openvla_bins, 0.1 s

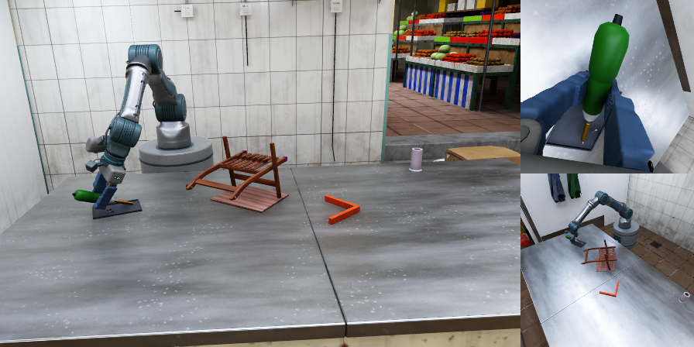R -516 84 1311, -47 83 30, -58 -55 61, 25. Base. Camera 534, -3 -95 -32

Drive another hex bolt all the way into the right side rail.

128 127 128 128 128 128 0 128 128 128
